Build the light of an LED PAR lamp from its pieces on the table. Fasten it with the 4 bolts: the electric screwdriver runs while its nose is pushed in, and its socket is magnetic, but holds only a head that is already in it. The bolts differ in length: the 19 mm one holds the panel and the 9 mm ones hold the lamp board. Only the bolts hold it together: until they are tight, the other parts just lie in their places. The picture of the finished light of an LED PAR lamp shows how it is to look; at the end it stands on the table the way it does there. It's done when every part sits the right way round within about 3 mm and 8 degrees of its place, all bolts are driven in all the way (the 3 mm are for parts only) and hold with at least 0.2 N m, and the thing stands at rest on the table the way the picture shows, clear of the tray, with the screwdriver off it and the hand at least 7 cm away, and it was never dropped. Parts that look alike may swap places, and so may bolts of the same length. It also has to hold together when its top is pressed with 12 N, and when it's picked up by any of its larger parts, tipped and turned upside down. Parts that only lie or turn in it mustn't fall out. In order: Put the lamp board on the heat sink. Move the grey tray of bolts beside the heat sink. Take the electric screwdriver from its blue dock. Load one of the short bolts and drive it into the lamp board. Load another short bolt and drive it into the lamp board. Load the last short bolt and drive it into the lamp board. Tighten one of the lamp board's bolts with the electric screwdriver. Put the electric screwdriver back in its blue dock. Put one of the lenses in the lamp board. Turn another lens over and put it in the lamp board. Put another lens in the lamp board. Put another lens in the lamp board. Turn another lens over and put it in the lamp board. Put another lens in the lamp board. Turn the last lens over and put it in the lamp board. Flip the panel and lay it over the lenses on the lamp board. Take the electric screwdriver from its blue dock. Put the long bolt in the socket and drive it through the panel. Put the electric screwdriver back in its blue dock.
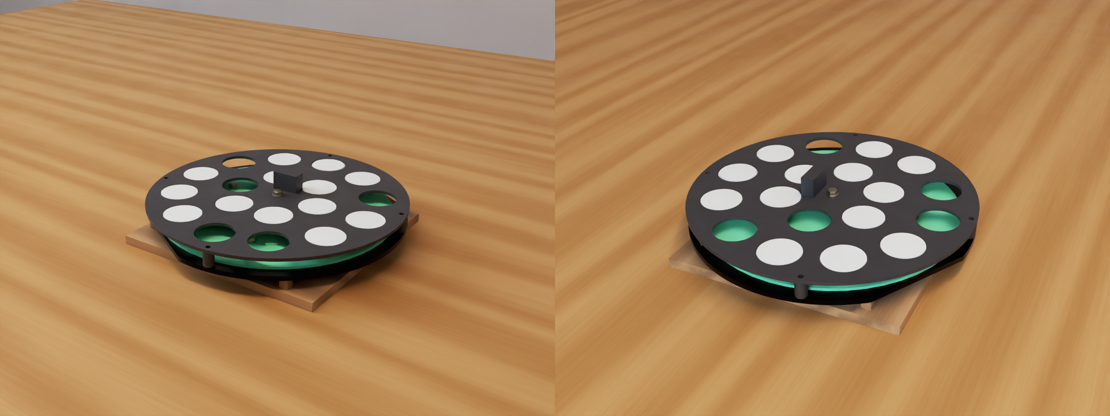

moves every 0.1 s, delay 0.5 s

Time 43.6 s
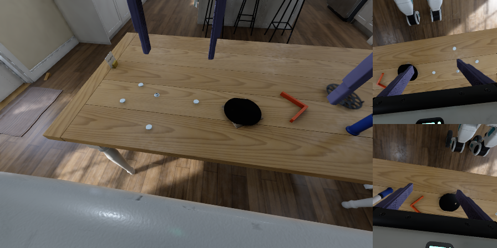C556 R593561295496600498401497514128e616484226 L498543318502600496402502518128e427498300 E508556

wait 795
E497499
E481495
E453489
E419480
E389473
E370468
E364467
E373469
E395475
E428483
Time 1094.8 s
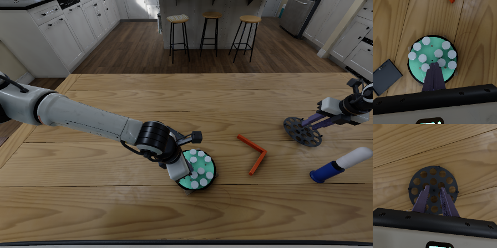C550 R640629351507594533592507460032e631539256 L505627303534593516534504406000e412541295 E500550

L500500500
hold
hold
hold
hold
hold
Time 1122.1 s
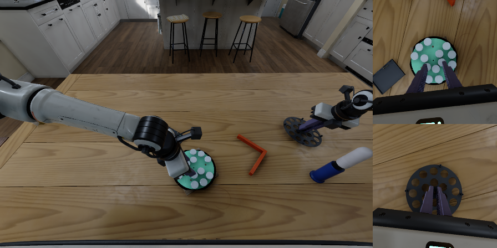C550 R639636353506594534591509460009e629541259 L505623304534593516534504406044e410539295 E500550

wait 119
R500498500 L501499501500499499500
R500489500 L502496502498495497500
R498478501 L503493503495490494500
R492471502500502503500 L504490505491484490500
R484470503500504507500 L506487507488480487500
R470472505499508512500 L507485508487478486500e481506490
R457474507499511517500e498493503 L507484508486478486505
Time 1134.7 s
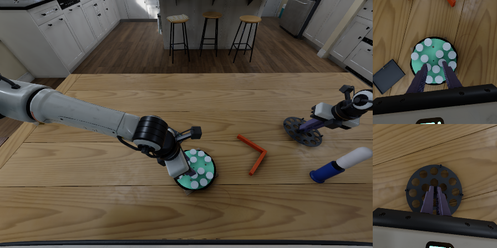C550 R639634353506594534591509460008e630541258 L505623304535592516537502407044e410540294 E500550

R451476505498513520500 L507483508484479487500
R449478501496514522500 L507484508483479487500
R449479497495514523500 L507484509482479487500
R449477493494514522500 L507484509481480487500
R450477489492514523500 L507484509480481488500
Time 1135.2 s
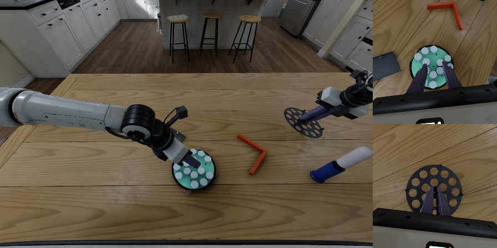C550 R626619355494594534583524450008e630536256 L506616309551585512565472429044e400543290 E500550

R451478486491513524500 L507484508480482488500
R453480484490513524500 L507485508479483488500
R452479482488513523500e503499492 L506484508478484488503
R453479478486512523500 L505484509477484489500
R454479475486510523500 L506484508476485489500
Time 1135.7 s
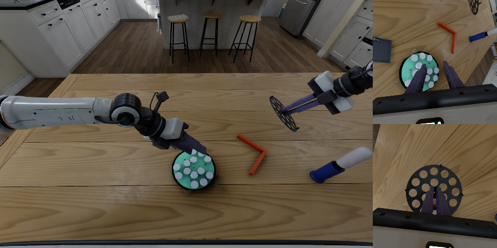C550 R598607352464588530551546428008e631535255 L508609313566575506573437474049e394548285 E500550

R455481471485509523500 L507484508475487489500
R456482468484509522500 L506483508475488490497
R459484465482508521500 L506484507474488491500
R463485462482506521500 L506484507474489491500
R467488464483504519500 L506483508474491490500
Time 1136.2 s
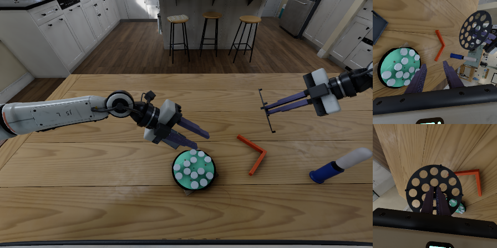C550 R571597339435572524512540409008e633537249 L510603316580560500558423527052e392554282 E500550

R470491469485503516500 L505483508473492490500
R474495481491502509500 L505484507472493491500
R479498493 L507484506473494492500
R488500499500499501500 L508486504476496493500
L510489503481497495500
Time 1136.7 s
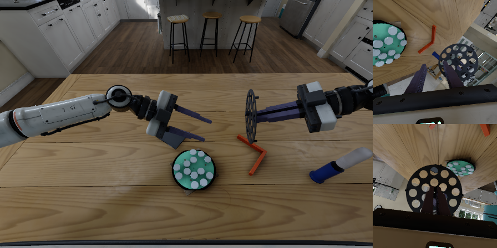C550 R548589319414549515488508401008e636539240 L514595318590542492534440572049e393560281 E500550

L515493501489498497500
L516496500
L511498500
hold
hold
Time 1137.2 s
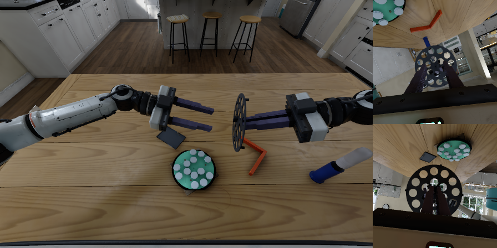C550 R538587314410542512486499401008e636539241 L518588318596524486520477595049e397564282 E500550

hold
hold
hold
hold
hold
hold
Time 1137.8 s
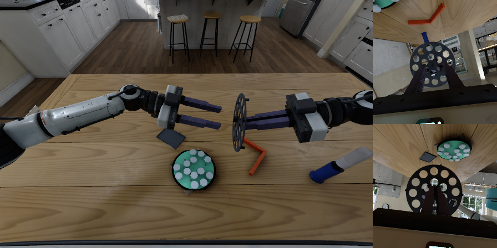C550 R538587314410542512486500401008e636539241 L523586318596523486519480596049e400564284 E500550

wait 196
L502500499500500500494
L510501498499499500500
L518501497
L521500497499498500500
L519500498
L516500498499499500494
L512499498
L506499499500500501494
hold
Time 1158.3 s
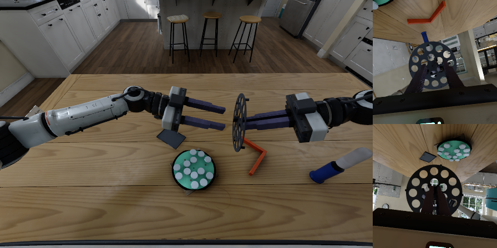C550 R538587314410542512486500401008e636539241 L528587317597522487518481596045e404565286 E500550

L500500500500500500494
hold
L500500500500500500494
hold
L500500500500500500494
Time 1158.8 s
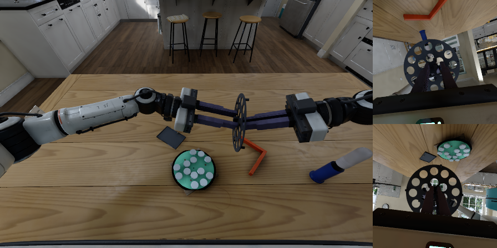C550 R538587314410542512486500401008e636539241 L535586316597523487517482597031e407564288 E500550

hold
L500500500500500500496
hold
L500501500500500500497
hold
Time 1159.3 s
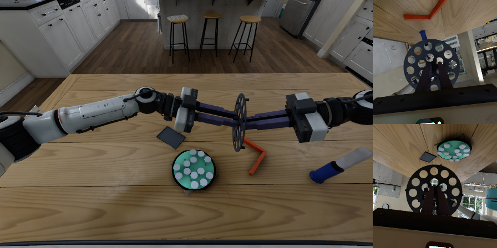C550 R538587314410542512487500401008e636539241 L535586316597523488517482597013e407564288 E500550

hold
L500500500
hold
hold
hold
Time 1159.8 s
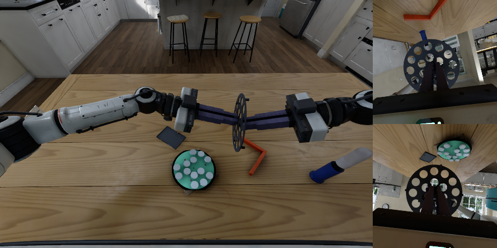C550 R538587314410542512486500401008e636539241 L535586316597523487517482597007e407564288 E500550

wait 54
R500499500500500500516
hold
hold
R500500500
hold
hold
R506498499
R516493496
R528491493499500495505 L495501500501500500500
R540494490498500487500 L486503501503500501500
R547498488496500480511 L482506502509501503500
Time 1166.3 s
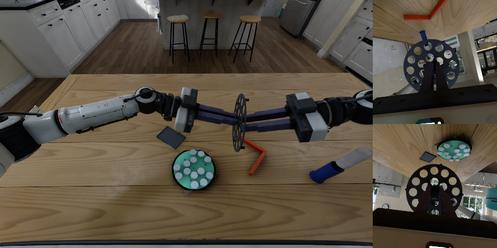C550 R538587314410542512486500401024e636539241 L535586316597523487517482597007e407564288 E500550

R550501487495500475500 L485510501519503507500
R554502488495500472506 L490513500526505510500
R558503488495500471500 L491514500528507511500
R559502487495499471507 L490516499528508511500
R559500487495499472500 L490516499528509511500
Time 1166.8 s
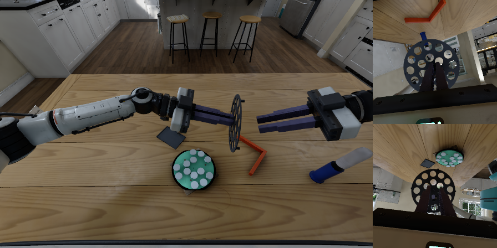C550 R556584310419557511486499401035e638538231 L530588317596526489518476595007e404563287 E500550

R558499487495500472506 L490515499527511512500
R558499487494500471500 L491514498526512512500
R554499488494499473504 L491514498525513512500
R547501489496499477500 L490515499524514513500
R539502490497500484500 L489515499524515513500
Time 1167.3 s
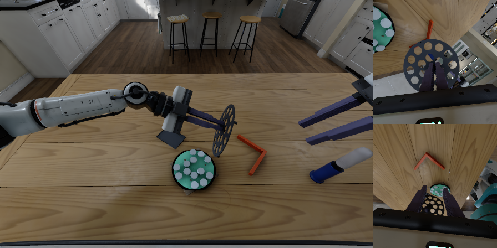C550 R589585302458591504485498401048e638536228 L523596319588548496538437568007e400553288 E500550

R531503491 L490514499523516513500
R526504494 L490514499521517514500
R523505495e500506491 L490514498520518515500
R516504496 L489514499520519514500
L489514499519520514500e512485505
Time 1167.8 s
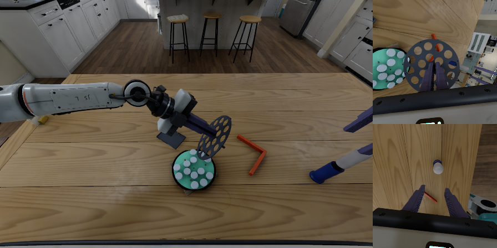C550 R617584296499600497484497401058e638536229 L518602321574568503566427521007e402544290 E500550

Re500499500 L488513500518521515500
L488514499516522515500
R500500500 L489513498515522515500
L489514497513523516500
L490512497512523516500
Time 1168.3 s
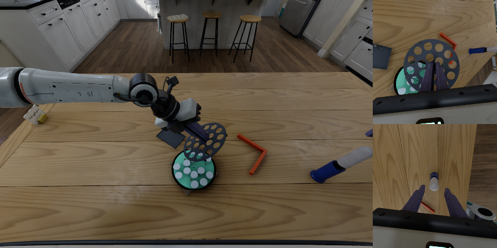C550 R627583293501600496484496401058e638536225 L513606322556582510580449469007e407534293 E500550

L491511497511523516500
L492512495509520514500
L495513493506514510500
L497514489503508505500
L500514486501503502500
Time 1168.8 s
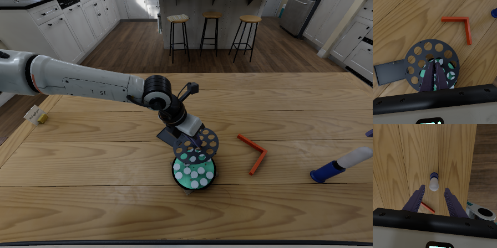C550 R627584293501600496484496401058e638536224 L509612321535592515566486426007e416528296 E500550

L501511488
L501505494
hold
hold
hold
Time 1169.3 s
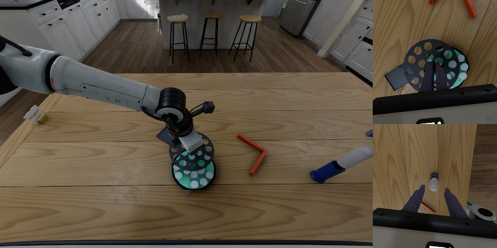C550 R627584293501600496484496401058e638536224 L508619316524595518548504412007e423527298 E500550

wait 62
L501502495
L503505487
L504507481
L505507479
L504509483
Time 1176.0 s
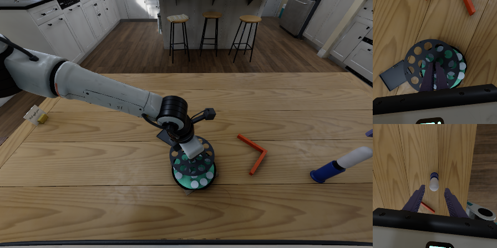C550 R627584293501600496484496401058e638536224 L509620315524596517548504412007e424528298 E500550

L501511491
L500509496
hold
hold
hold
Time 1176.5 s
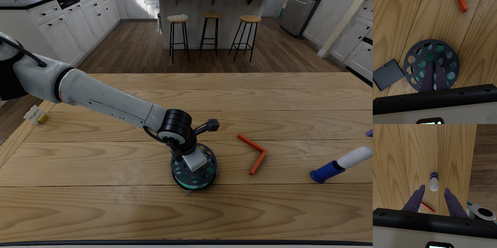C550 R627584293501600496484496401058e638536224 L511624306524596518548504413007e427530299 E500550

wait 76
L500501500
L499503500
L499503499
hold
L500501499
hold
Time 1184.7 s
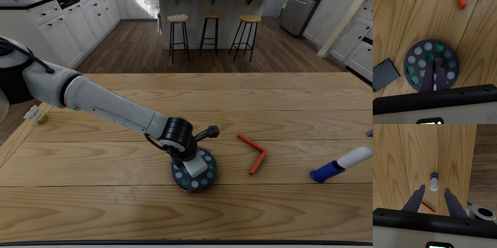C550 R627584293501600496484496401058e638536224 L511626305524596517548504412007e427532299 E500550

L501501500
hold
L500501501500499500500
L499501502
L499501500500500500500
L499501498500501500500
L499501498500501500500
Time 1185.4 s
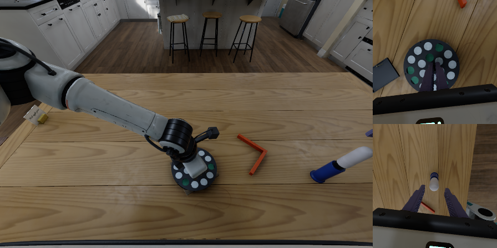C550 R627584293501600496484496401058e638536224 L511627305524596517548504412007e427532299 E500550

L500501498500501500500
L501501499
L500502501
L499502501
L498502501500499500500
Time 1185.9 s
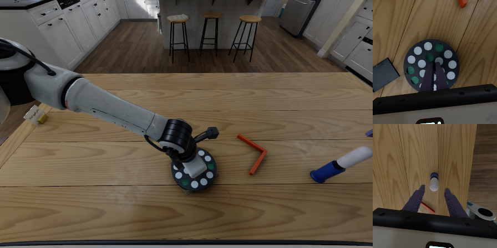C550 R627584293501600496484496401058e638536224 L510627305524595518548504412007e427532299 E500550

L498502500
L499502498
L500502499
L501502500
hold
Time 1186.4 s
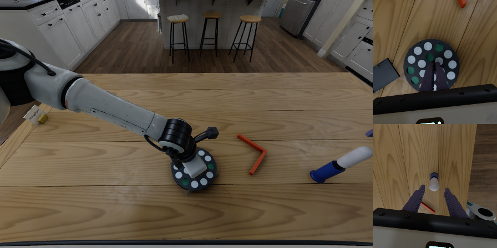C550 R627584293501600496484496401058e638536224 L510627305524595518548504413007e427533299 E500550

L500502501500501500500
L499502501
L498502500
L499503500
hold
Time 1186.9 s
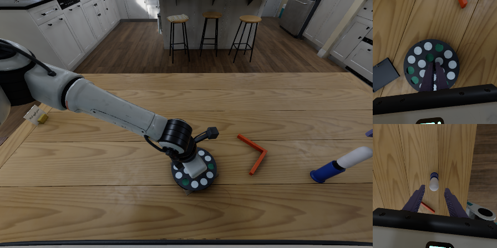C550 R627584293501600496484496401058e638536224 L511627305524595518548504413007e427533299 E500550

L500504500
hold
L500505500
hold
hold
hold
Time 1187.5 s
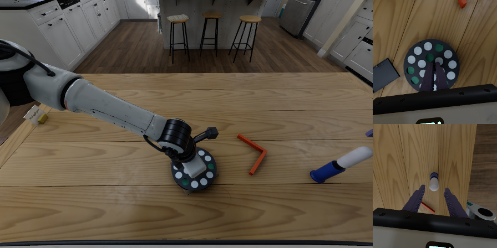C550 R627584293501600496484497401058e638536225 L511627305524595518548504412007e427533299 E500550

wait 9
L500504500
L500502500e502497500
L500500500500500500504
hold
L500500500500500500500
hold
hold
hold
hold
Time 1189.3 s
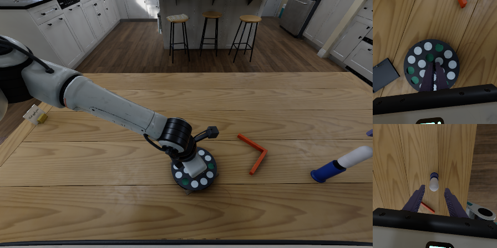C550 R627584293501600496484496401058e638536225 L510626305524595518548504412007e427531299 E500550

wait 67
L500500501
L500500502
L499500501500499500500
L498500499500498500500
L500500498500498500500
L502499498
L503499499500501500500
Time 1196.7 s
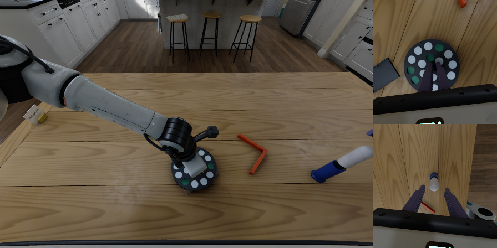C550 R627584293501600496484496401058e638536225 L510627305524595518548504412011e427531299 E500550

L502500502500503500500
L500500503500503500500
L497500501500503500500
L497500499500501500500
L498500497
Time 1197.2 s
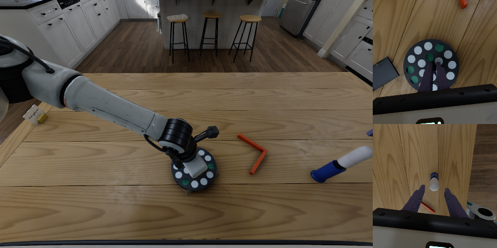C550 R627584293501600496484496401058e638536225 L511626305524595518550504413011e428531299 E500550

L501500498500498500500
L504500500500497500500
L504500501500497500500
L501500503500498500500
L499500502500500500500
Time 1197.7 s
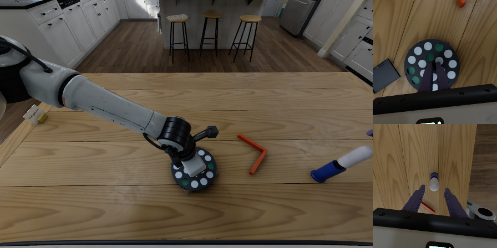C550 R627584293501600496484496401058e638536225 L510626305525595517547504412011e427531299 E500550

L498500499500502500500
hold
hold
hold
hold
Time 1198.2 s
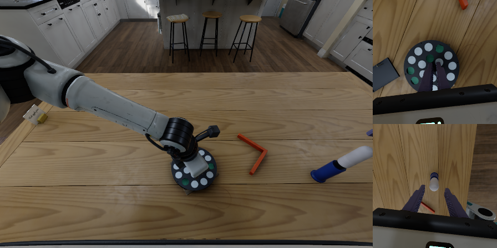C550 R627584293501600496484496401058e638536225 L511626305524595518550504413011e428531299 E500550

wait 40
L498500501
hold
L499500498500499500500
L501500496500498500500
L503500498
L503500502
L501500503500502500500
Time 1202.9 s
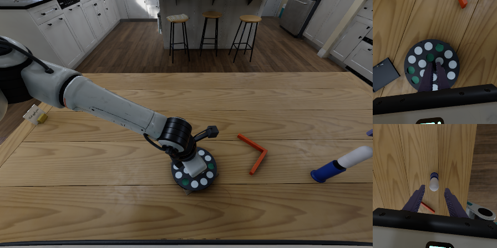C550 R627584293501600496484496401058e638536225 L510626305524595518548504413011e427531299 E500550

L498500503500503500500
L496500501500503500500
L497500498
L500500497
L503500498500499500500
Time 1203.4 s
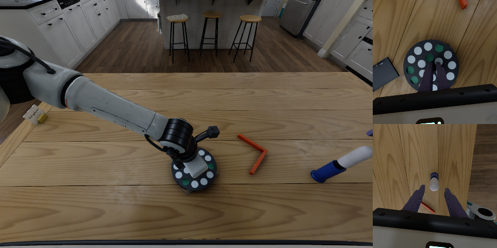C550 R627584293501600496484496401058e638536225 L511626305524595518549504413011e427532299 E500550

L504500501500497500500
L502500503500497500500
L499500503500498500500
L497500502
L499500499500501500500
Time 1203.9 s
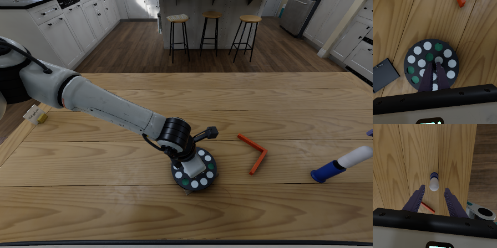C550 R627584293501600496484496401058e638536225 L511626304525595517547504412011e427532299 E500550

L500500498500502501500
L500500498
hold
hold
hold
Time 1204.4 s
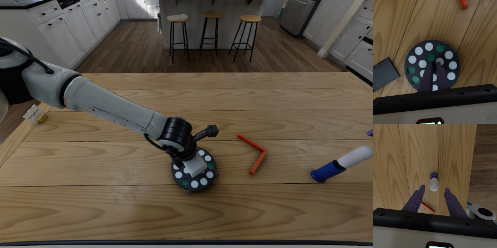C550 R627584293501600496484496401058e638536225 L510626305524595518549504413011e427532299 E500550

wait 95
L500500500500500500509
hold
hold
hold
hold
hold
hold
hold
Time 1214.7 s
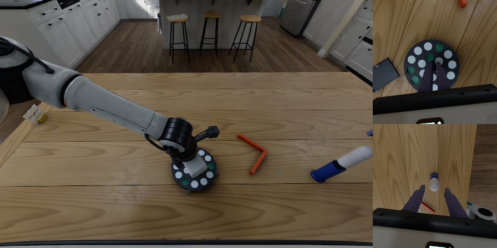C550 R627584293501600496484496401058e638536225 L511626305524596517548504413020e427532299 E500550

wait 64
R500506500500500500503 L500497500
R499517501 L500491500
R499528501500500500495 L500484500e498487499
R500534500 L500480500
R500536499500500500488 L500480500
R501537499 L499483500
R501533500501500500497 L499488500
R501527500
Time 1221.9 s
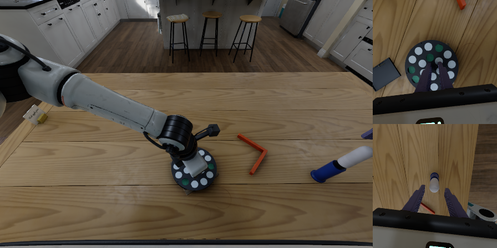C550 R626591294501600496484496401061e638537223 L511623305524596517548504413020e427530299 E500550

R500518500
L500500501
R500501500
hold
R500500500500500500460
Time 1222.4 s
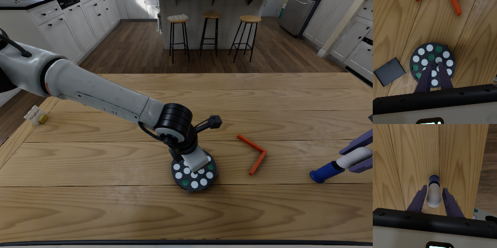C550 R627610293501600496484496401046e638537221 L510616304524596518548504413020e425525298 E500550

R500500500500500500460
R500500500500500500460
R500500500500500500464
hold
hold
hold
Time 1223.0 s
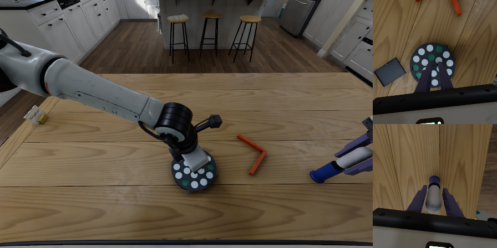C550 R627612293501600497484497401045e638537221 L510616305524596517548504413020e425525298 E500550

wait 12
R500495499 L498501505499499500500
R500484499 L493503515498496501500
R500470499 L488505527496492503504
R499458500 L483506538495489505500
R498452501 L481506544494487505500
R498451501 L480506545494486505500
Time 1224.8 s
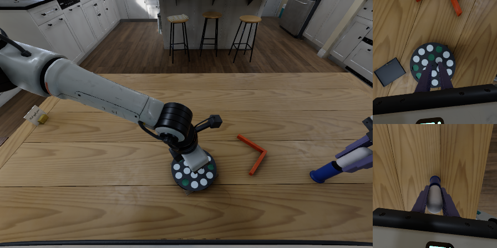C550 R627612294501600497484497401033e638537221 L510616305524596517548504413020e425526298 E500550

R500457500 L480507545495486506500
R501469499 L480509545495487507500
R501481500 L482510542496488506500
R500492500 L484512535497488506500
L487514525498491505500
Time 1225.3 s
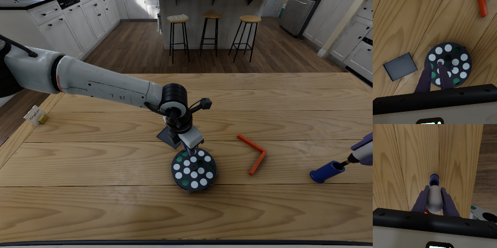C550 R626593293501600497484497401033e638536223 L502620324514598512564500423024e424530298 E500550

R500499500 L493517514
L497515506
L499508502
hold
hold
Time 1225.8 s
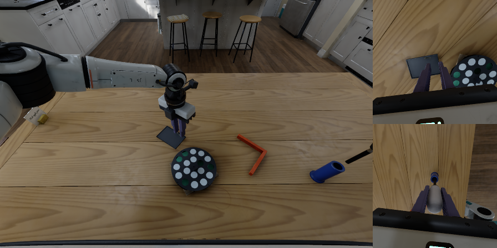C550 R627581293501600497484497401033e638536225 L491626345501600504580502440024e433537300 E500550

hold
hold
hold
hold
hold
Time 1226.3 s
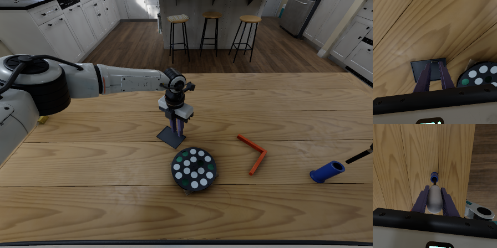C550 R627581293501600497484497401033e638536225 L490631348500600504581503441024e434540300 E500550

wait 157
L500500500500500500505
L500502500
L500504499500501500500
L500505499
L500505499500501500500
L500505500500502500500
L499505500
L499505499
L499505499
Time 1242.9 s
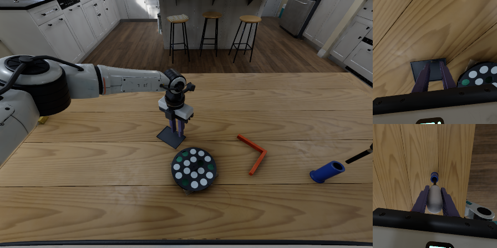C550 R627581293501600497484497401033e638536225 L490632348500600504580503441029e434540300 E500550

L500504500
L500503501
L500502500
L500502500
L500502500
